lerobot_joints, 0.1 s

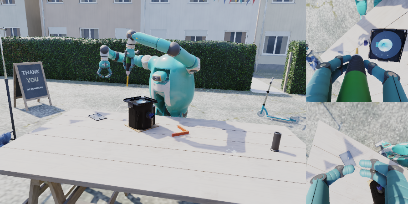R joints 61 88 -36 108 99 -103 -115, 393 -390 304, 1 -1 -100, -88 48 -1, 9, tips 0 -14 129, 12 13 130, -12 12 130. L joints 114 31 -67 74 116 -94 -28, 428 -65 417, -9 -21 -97, 16 96 -23, 26, tips 0 22 145, 12 -21 146, -12 -22 146. Torso joints 488. Base. Camera 1514 1061 587, -75 -61 -26, -64 77 3
{"right_j1.pos": 60.6, "right_j2.pos": 88.3, "right_j3.pos": -35.6, "right_j4.pos": 107.8, "right_j5.pos": 99.0, "right_j6.pos": -102.5, "right_j7.pos": -115.0, "right_grip.pos": 7, "right_thumb_x.pos": 0.0, "right_thumb_y.pos": -13.8, "right_thumb_z.pos": 129.4, "right_index_x.pos": 11.5, "right_index_y.pos": 12.7, "right_index_z.pos": 130.4, "right_middle_x.pos": -11.5, "right_middle_y.pos": 12.4, "right_middle_z.pos": 130.2, "left_j1.pos": 113.7, "left_j2.pos": 31.4, "left_j3.pos": -66.8, "left_j4.pos": 73.7, "left_j5.pos": 115.6, "left_j6.pos": -94.4, "left_j7.pos": -28.1, "left_grip.pos": 21, "left_thumb_x.pos": 0.0, "left_thumb_y.pos": 22.0, "left_thumb_z.pos": 144.5, "left_index_x.pos": 11.5, "left_index_y.pos": -20.5, "left_index_z.pos": 145.6, "left_middle_x.pos": -11.5, "left_middle_y.pos": -22.0, "left_middle_z.pos": 145.8, "t1.pos": 487.9, "forward.pos": 0.0, "left.pos": 0.0, "turn_left.pos": 0.0}

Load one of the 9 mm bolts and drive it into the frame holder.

{"right_j1.pos": 60.5, "right_j2.pos": 87.3, "right_j3.pos": -36.2, "right_j4.pos": 107.4, "right_j5.pos": 98.1, "right_j6.pos": -102.2, "right_j7.pos": -112.9, "right_grip.pos": 8, "right_thumb_x.pos": 0.0, "right_thumb_y.pos": -14.0, "right_thumb_z.pos": 129.5, "right_index_x.pos": 11.5, "right_index_y.pos": 12.6, "right_index_z.pos": 130.6, "right_middle_x.pos": -11.5, "right_middle_y.pos": 12.6, "right_middle_z.pos": 130.4, "left_j1.pos": 113.9, "left_j2.pos": 30.4, "left_j3.pos": -66.9, "left_j4.pos": 71.7, "left_j5.pos": 115.4, "left_j6.pos": -94.7, "left_j7.pos": -29.0, "left_grip.pos": 9, "left_thumb_x.pos": 0.0, "left_thumb_y.pos": 2.6, "left_thumb_z.pos": 137.2, "left_index_x.pos": 11.5, "left_index_y.pos": -6.8, "left_index_z.pos": 141.0, "left_middle_x.pos": -11.5, "left_middle_y.pos": -6.2, "left_middle_z.pos": 140.6, "t1.pos": 488.0, "forward.pos": -0.1, "left.pos": 0.1, "turn_left.pos": 0.0}
